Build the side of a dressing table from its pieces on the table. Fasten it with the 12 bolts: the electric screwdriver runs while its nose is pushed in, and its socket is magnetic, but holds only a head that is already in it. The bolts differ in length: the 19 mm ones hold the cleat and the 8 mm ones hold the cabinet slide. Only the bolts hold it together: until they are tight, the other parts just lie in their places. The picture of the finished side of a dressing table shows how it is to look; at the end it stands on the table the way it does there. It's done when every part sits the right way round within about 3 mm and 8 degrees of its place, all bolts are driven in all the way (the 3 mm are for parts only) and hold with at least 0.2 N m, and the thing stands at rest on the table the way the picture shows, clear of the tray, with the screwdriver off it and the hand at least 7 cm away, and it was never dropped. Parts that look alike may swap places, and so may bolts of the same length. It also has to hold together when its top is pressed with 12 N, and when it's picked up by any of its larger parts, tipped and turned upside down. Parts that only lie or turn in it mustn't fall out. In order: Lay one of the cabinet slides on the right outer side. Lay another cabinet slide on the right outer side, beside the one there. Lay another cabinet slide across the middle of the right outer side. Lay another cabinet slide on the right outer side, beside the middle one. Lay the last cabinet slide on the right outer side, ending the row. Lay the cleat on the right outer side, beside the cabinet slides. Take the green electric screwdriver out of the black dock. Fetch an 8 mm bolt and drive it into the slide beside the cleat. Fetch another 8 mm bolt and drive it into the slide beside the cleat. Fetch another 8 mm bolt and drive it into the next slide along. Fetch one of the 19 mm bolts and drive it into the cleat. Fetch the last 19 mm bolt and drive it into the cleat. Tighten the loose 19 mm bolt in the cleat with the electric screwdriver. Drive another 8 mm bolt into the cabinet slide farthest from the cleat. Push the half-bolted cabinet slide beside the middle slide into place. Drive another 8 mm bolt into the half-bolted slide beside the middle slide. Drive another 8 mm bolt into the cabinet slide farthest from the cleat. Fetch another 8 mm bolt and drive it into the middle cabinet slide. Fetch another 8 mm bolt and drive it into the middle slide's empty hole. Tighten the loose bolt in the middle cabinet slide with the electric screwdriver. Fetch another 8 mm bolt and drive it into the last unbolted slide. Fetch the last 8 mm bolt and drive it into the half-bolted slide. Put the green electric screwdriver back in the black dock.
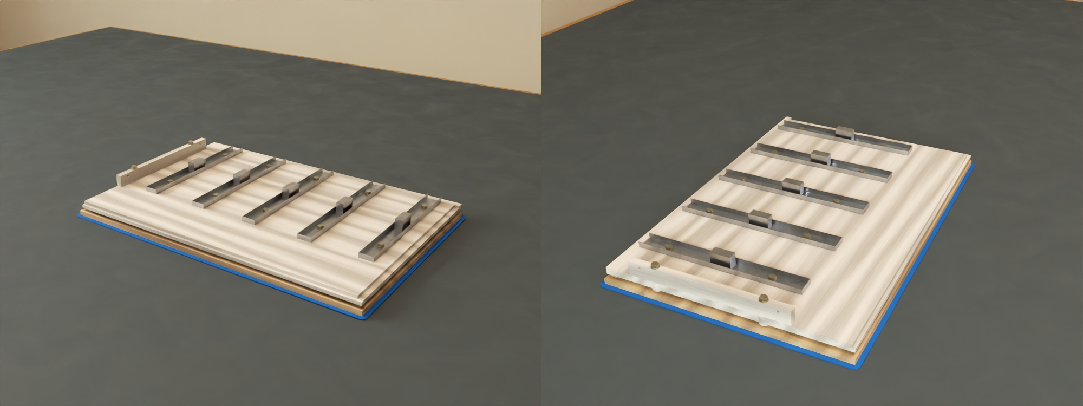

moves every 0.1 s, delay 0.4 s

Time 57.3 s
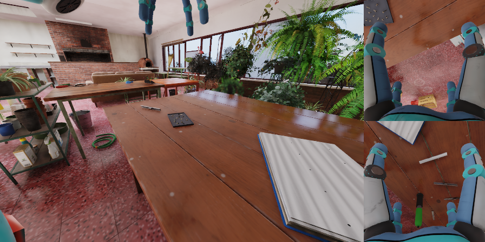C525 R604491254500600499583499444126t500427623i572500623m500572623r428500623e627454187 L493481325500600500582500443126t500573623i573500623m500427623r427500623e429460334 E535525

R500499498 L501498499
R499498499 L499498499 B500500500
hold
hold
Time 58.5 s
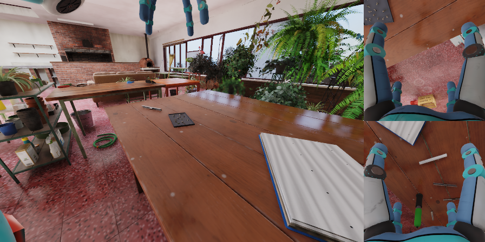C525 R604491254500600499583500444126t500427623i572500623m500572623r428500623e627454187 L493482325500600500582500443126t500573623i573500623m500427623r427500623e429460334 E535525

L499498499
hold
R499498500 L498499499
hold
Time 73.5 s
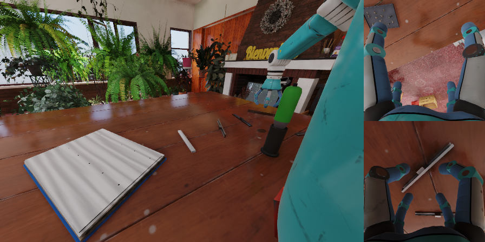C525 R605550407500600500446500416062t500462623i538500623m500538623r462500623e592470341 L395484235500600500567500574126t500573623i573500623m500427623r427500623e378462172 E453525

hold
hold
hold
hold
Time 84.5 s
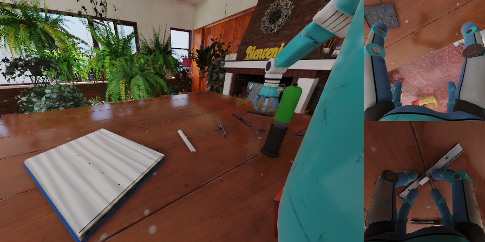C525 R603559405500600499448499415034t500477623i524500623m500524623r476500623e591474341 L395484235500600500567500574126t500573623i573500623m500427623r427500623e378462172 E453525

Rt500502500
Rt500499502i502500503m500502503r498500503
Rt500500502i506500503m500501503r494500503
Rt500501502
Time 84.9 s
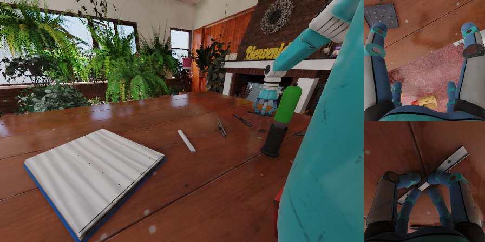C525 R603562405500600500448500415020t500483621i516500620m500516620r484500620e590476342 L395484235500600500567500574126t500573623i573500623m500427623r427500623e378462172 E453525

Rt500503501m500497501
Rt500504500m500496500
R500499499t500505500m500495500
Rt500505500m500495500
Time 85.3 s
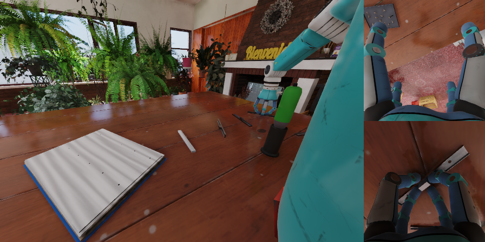C525 R603562405500600500448500415020t500483623i518500623m500516623r482500623e590476342 L395484235500600500567500574126t500573623i573500623m500427623r427500623e378462172 E453525

Rt500505500m500495500
Rt500502499i498500500m500498499r502500500
Rt500505497i493500498m500493496r507500498
Rt500506496i491500496m500491494r509500496
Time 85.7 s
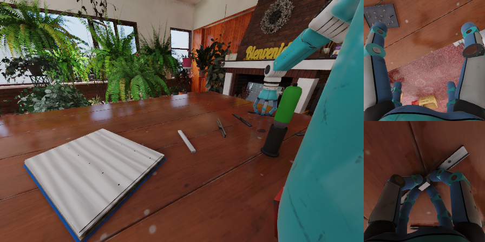C525 R603562405500600500448500415011t500488623i520500623m500512623r480500623e590476342 L395484235500600500567500574126t500573623i573500623m500427623r427500623e378462172 E453525

Rt500507497i492500497r508500497
Rm500493497
Rt500504498i497500499
hold
hold
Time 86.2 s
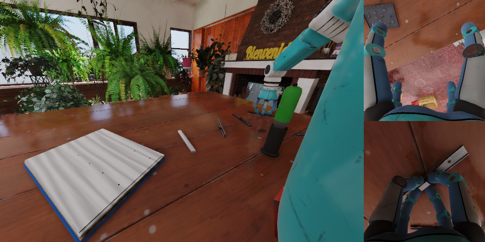C525 R603561405500600500448500415005t500491622i515500621m500509622r484500621e590476342 L395484235500600500567500574126t500573623i573500623m500427623r427500623e378462172 E453525

Rm500494497
hold
hold
hold
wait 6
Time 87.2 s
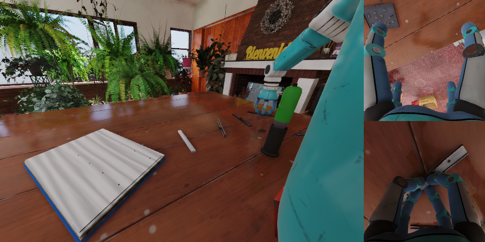C525 R603561405500600500448500415002t500492622i514500621m500508622r485500621e591476342 L395484235500600500567500574126t500573623i573500623m500427623r427500623e378462172 E453525

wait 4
R500497500
R500489500
R501477500i497499499r504499498
R500464499i497499499r504499498
R494460496501498500500i497499499r504499498
R479465489500494500500
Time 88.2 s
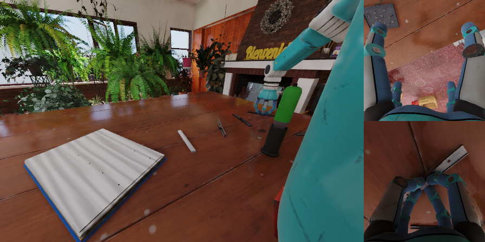C525 R603561405500600499448499415002t500493622i514500621m500508622r485500621e591475342 L395484235500600500567500574126t500573623i573500623m500427623r427500623e378462172 E453525

R465475483500491500500r504499499
R457487479500488500500r503499499
R453495478500487501500r504499499
R452498478500487501500i497499498r504499498
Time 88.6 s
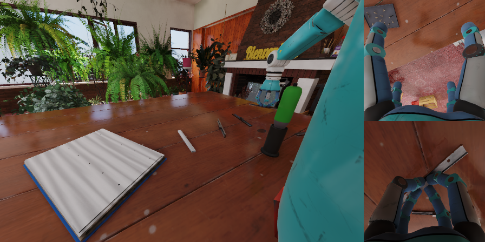C525 R602548404500600500449500414002t500493622i514500621m500508622r486500621e594466338 L395484235500600500567500574126t500573623i573500623m500427623r427500623e378462172 E453525

R452499477500487500500i497499498r504499498
R451499476499487500500i497499499r504499498
R451498477499487500500t500502499i497499499r504499498
R451498477500487501500i497499499r504499498
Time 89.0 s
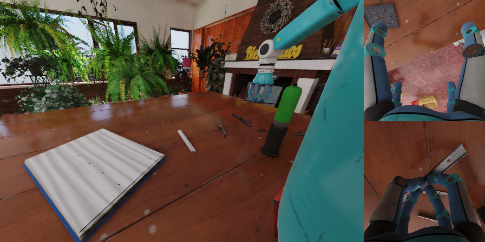C525 R584542396500600500464500407002t500493622i514500621m500508622r485500622e598456332 L395484235500600500567500574126t500573623i573500623m500427623r427500623e378462172 E453525

R452498477500487501500i497499498r503499498
R451498476499486500500i497499498r503499498
R452498476499487500500i497499499r503499499
R452498476500487501500i497499499r504499499
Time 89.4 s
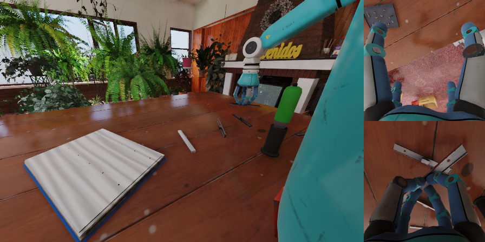C525 R562542385501600500484500401002t500493622i514500621m500508622r486500621e598455332 L395484235500600500567500574126t500573623i573500623m500427623r427500623e378462172 E453525

R452498476500487501500i497499499r504499499e481508516
R452498476500487500500i497499498r504499498
R452497477500487500500i497499498r504499498
R452499477500487500500i497499499r504499498
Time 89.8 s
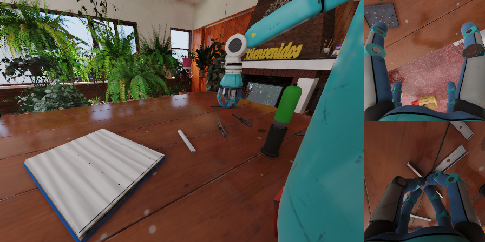C525 R541542375500600500504500400002t500492622i514500621m500508622r485500621e594458336 L395484235500600500567500574126t500573623i573500623m500427623r427500623e378462172 E453525

R452498477500486500500i497499499r503499498
R452498477500486500500i497499499r503499498e462511516
R451498477500487501500i497499498r503498498
R452497477500487501500i497498499r503498499
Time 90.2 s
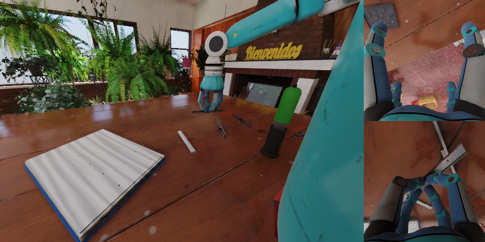C525 R520542364500600500524500403002t500492622i514500621m500508622r486500621e585463343 L395485235500600500567500574126t500573623i573500623m500427623r427500623e378463172 E453525

R453497477500487500500i497498499r503498499
R452497477500487500500i497498499r503498499
R451498477500487500500i497498498r504498498
R452498476500487500500i497498498r504498498
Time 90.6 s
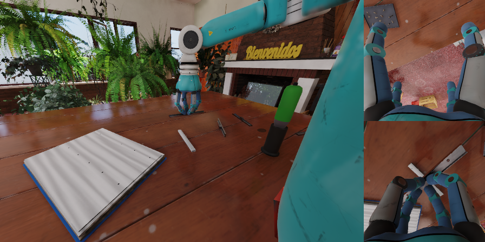C525 R498541353500600500544500410002t500492622i514500621m500508622r485500621e568467350 L395483235500600500567500574126t500573623i573500623m500427623r427500623e378462172 E453525

R453497476500487501500i497498498r504498498
R453497476500487501500i497498499r503498499
R452497476500487500500i497498499r503498499
R452498476500487500500i497498499r503498499e450502484
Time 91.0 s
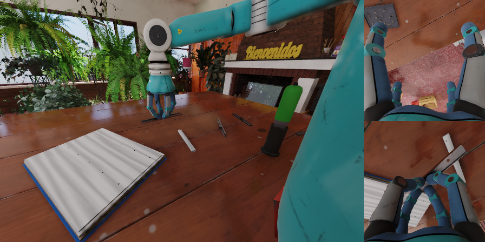C525 R477541343500600500561500421002t500492622i514500621m500508622r485500621e547473353 L395483235500600500567500574126t500573623i573500623m500427623r427500623e378462172 E453525

R455498478500487501500i497498499r504498499
R460498480501489501500i497498498r504498498
R468499484501491500500i497498498r503498498
R476498488500493501500i497498498r503498498
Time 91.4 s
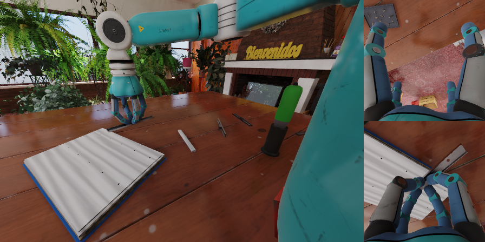C525 R456541332500600500575500434002t500492622i514500621m500508622r485500621e525476350 L395483235500600500567500574126t500573623i573500623m500427623r427500623e378462172 E453525

R484498492500495501500i497498499r503498499
R493498496t500503499i497498499r503498499
Ri497498499r503498499
Ri497498498r504498498
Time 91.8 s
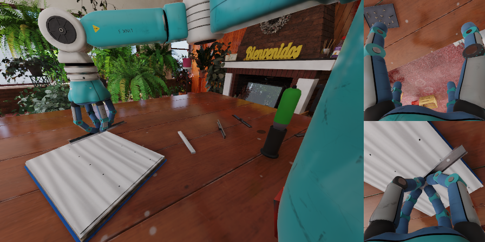C525 R438542324500600500585500448002t500492622i514500621m500508622r486500621e507479341 L395485235500600500567500574126t500573623i573500623m500427623r427500623e378463172 E453525

Ri497498498r504498498
Ri497498498r504498498 L501499499
Ri497498499r503498498
Rt500503498i497498499r503498499
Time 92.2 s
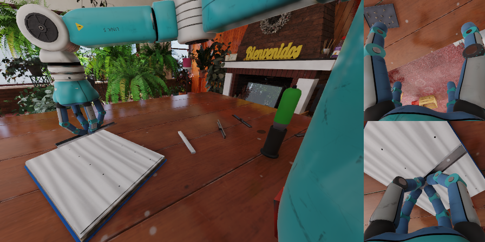C525 R433542322500600500588500452002t500493622i514500621m500508622r485500621e503479339 L395485235500600500567500574126t500573623i573500623m500427623r427500623e378463172 E453525

Ri497498499r503498499
Ri497498499r503498499
Ri497498499m501495497r503498498
Ri497498499m501495497r503498499
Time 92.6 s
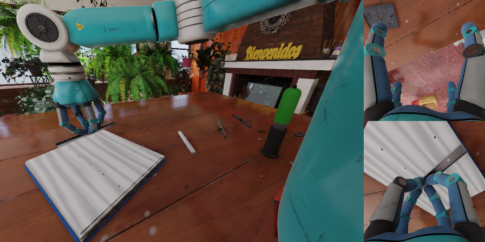C525 R433542322500600500588500452002t500493622i514500621m500508622r485500621e504479339 L395485235500600500567500574126t500573623i573500623m500427623r427500623e378463172 E453525

Ri497498499m501495497r503498499
Ri497498499m501495497r503498499
Ri497498498m501495497r503498498
Ri497498498m501495497r503498498
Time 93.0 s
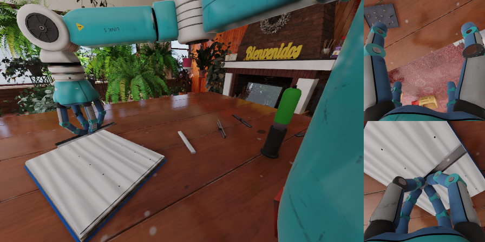C525 R434542322500600500588500452002t500493622i514500621m500508622r485500621e504479339 L395485235500600500567500574126t500573623i573500623m500427623r427500623e378463172 E453525

Ri497498498m501495497r503498498
Ri497498499m501495497r503498499
Ri497498499m501495497r503498499
Ri497498499m501495497r503498499
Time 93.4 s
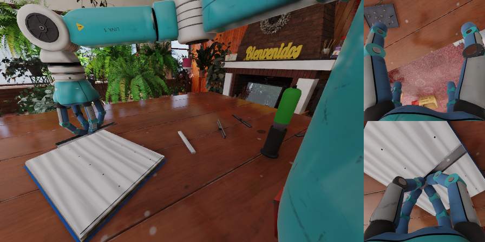C525 R434542322500600500588500452002t500493622i514500621m500508622r485500621e504479339 L395485235500600500567500574126t500573623i573500623m500427623r427500623e378463172 E453525

Ri497498499m501495497r503498499
Ri497498499m501495497r503498499
Ri497498499m501495497r503498499
Ri497498498m501495497r503498498
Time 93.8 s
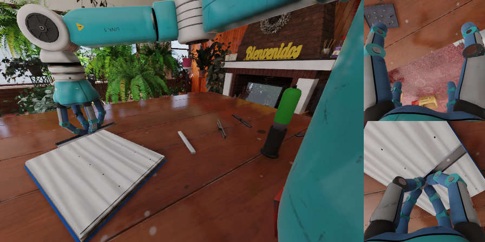C525 R434542322500600500588500452002t500493622i514500621m500508622r485500621e504479339 L395485235500600500567500574126t500573623i573500623m500427623r427500623e378463172 E453525

Ri497498498m501495497r503498498
Ri497498499r503497499
Ri497498499m501495497r503497499
Ri497497499m501495497r503497499
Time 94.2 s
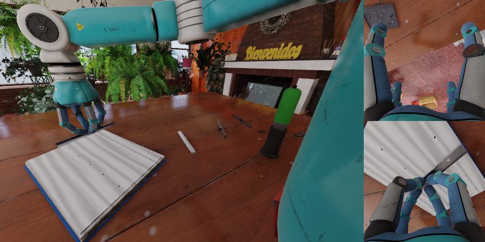C525 R434542322500600500588500452002t500493622i514500621m500508622r485500621e504479339 L395485235500600500567500574126t500573623i573500623m500427623r427500623e378463172 E453525

Ri497497499m501495497r503497499
Ri497497499m501495497r503497499
Ri497497499r503497499
Ri497497498m501495497r503497498
Ri497497498m501495497r503497498
Ri497497499m501495498r503497499
Ri497497499m501495498r503497499
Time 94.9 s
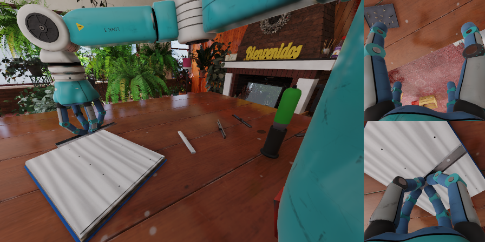C525 R434542322500600500588500452002t500493622i514500621m500508622r485500621e504479339 L395485235500600500567500574126t500573623i573500623m500427623r427500623e378463172 E453525

Ri497497499m501495497r503497499
Ri497497499m501495497r503497499
Ri497497499m501495497r503497499
Ri497497499m501495498r503497499
Ri497497499m501495498r503497499
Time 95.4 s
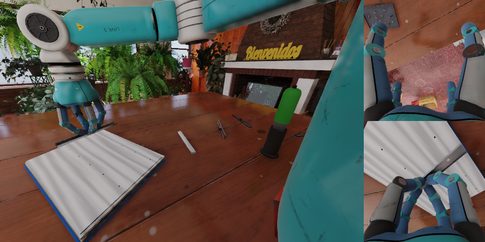C525 R434542322500600500588500452002t500493622i514500621m500508622r485500621e504479339 L395485235500600500567500574126t500573623i573500623m500427623r427500623e378463172 E453525

Ri497497498m501495497r503497498
Ri497497498m501495497r503497498
Rt500504498i497497498m501495497r503497498
Ri497497499m501495497r503497499
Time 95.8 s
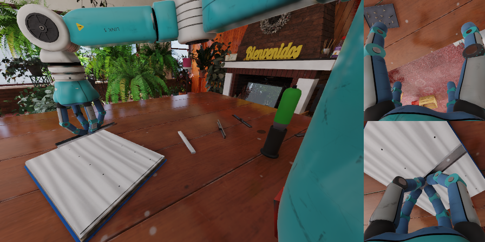C525 R434542322500600500588500452002t500493622i514500621m500508622r485500621e504479339 L395485235500600500567500574126t500573623i573500623m500427623r427500623e378463172 E453525

Ri497497499m501495497r503497499
Ri497497499m501495497r503497499
Ri497497499m501495498r503497499
Ri497497499m501495498r503497499
Ri497497499r503497499
Ri497497499m501495497r503497499
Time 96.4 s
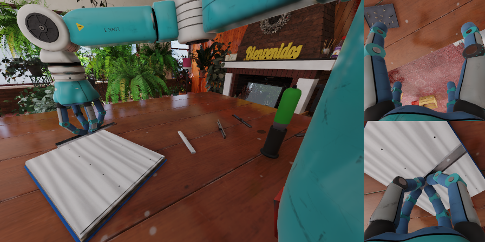C525 R434542322500600500588500452002t500493622i514500621m500508622r485500621e504479339 L395485235500600500567500574126t500573623i573500623m500427623r427500623e378463172 E453525

Ri497497499m501495497r503497499
Ri497497499m501495497r503497499
Ri497497498m501495497r503497498
Ri497497498m501495497r503497498
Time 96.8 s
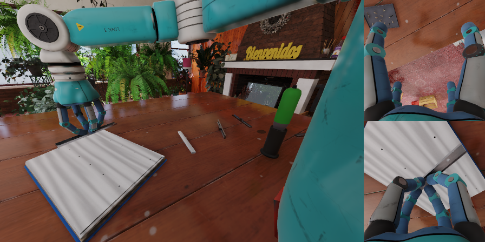C525 R434542322500600500588500452002t500493622i514500621m500508622r485500621e504479339 L395485235500600500567500574126t500573623i573500623m500427623r427500623e378463172 E453525

Ri497497498m501495497r503497499
Ri497497499m501495497r503497499
Ri497497499m501495497r503497499
Ri497497499m501495497r503497499
Ri497497499m501495497r503497499
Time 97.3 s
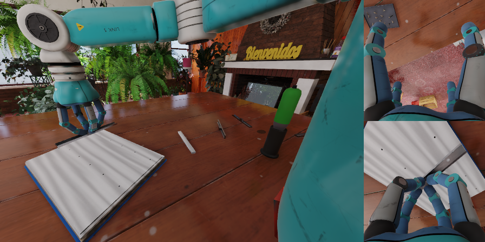C525 R434542322500600500588500452002t500493622i514500621m500508622r485500621e504479339 L395485235500600500567500574126t500573623i573500623m500427623r427500623e378463172 E453525

Ri497497499m501495497r503497499
Ri497497499m501495497r503497499
Ri497497498m501495497r503497498
Ri497497498m501495497r503497498
Ri497497498m501495497r503497498
Ri497497499m501495497r503497499
Ri497497499m501495497r503497499
Ri497497499m501495497r503497499
Ri497497499m501495497r503497499
Ri497497499m501495497r503497499
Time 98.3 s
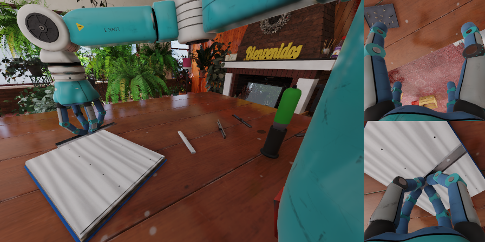C525 R434542322500600500588500452002t500493622i514500621m500508622r485500621e504479339 L395485235500600500567500574126t500573623i573500623m500427623r427500623e378463172 E453525

Ri497497499m501495497r503497499
Ri497497499m501495498r503497499
Ri497497499m501495498r503497499
Ri497497498m501495497r503497498
Ri497497498m501495497r503497498
Ri497497499m501495497r503497499
Ri497497499m501495497r503497499
Ri497497499m501495497r503497499
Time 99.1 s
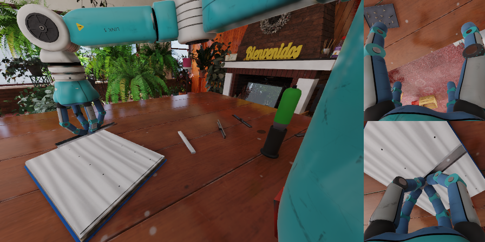C525 R434542322500600500588500452002t500493622i514500621m500508622r485500622e504479339 L395485235500600500567500574126t500573623i573500623m500427623r427500623e378463172 E453525

Ri497497499m501495497r503497499
Ri497497499m501495497r503497499
Ri497497498m501495497r503497499
Ri497497498m501495497r503497499
Ri497497498m501495497r503497498
Ri497497499m501495497r503497498
Ri497497499m501495497r503497499
Ri497497499m501495497r503497499
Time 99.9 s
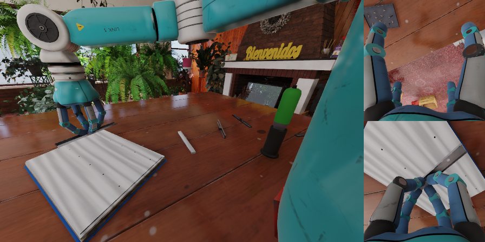C525 R434542322500600500588500452002t500493622i514500621m500508622r485500622e504479339 L395485235500600500567500574126t500573623i573500623m500427623r427500623e378463172 E453525

Ri497497499m501495497r503497499
Ri497497499m501495497r503497499
Ri497497499m501495498r503497499
Ri497497499m501495498r503497499
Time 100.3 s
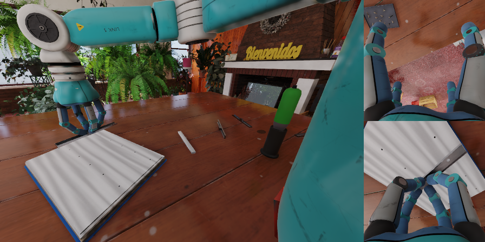C525 R434542322500600500588500452002t500493622i514500621m500508622r485500621e504479339 L395485235500600500567500574126t500573623i573500623m500427623r427500623e378463172 E453525

Ri497497498m501495497r503497498
Ri497497498m501495497r503497498
Ri497497499m501495497r503497499
Ri497497499m501495497r503497499
Ri497497499m501495497r503497499
Ri497497499m501495497r503497499
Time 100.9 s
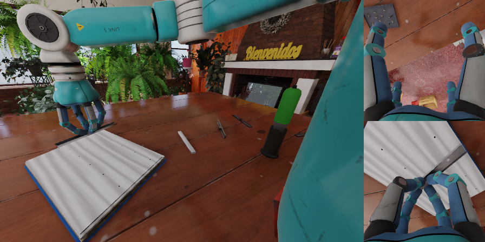C525 R434542322500600500588500452002t500493622i514500621m500508622r485500621e504479339 L395485235500600500567500574126t500573623i573500623m500427623r427500623e378463172 E453525

Ri497497499m501495497r503497499
Ri497497499m501495497r503497499
Ri497497498m501495497r503497498
Ri497497498m501495497r503497498
Ri497497499m501495498r503497499
Ri497497499m501495497r503497499
Ri497497499m501495497r503497499
Ri497497499m501495497r503497499
Ri497497499m501495498r503497499
Ri497497499m501495498r503497499
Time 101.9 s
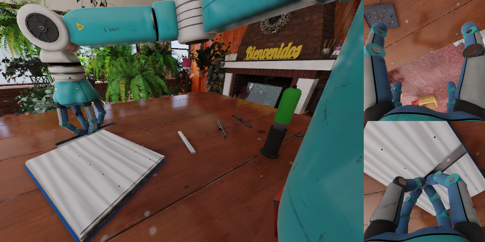C525 R434542322500600500588500452002t500493622i514500621m500508622r485500621e504479339 L395485235500600500567500574126t500573623i573500623m500427623r427500623e378463172 E453525

Ri496497498m501495497r503497499
Ri496497498m501495497r503497498
Ri497497498m501495497r503497498
Ri497497499m501495497r503497499
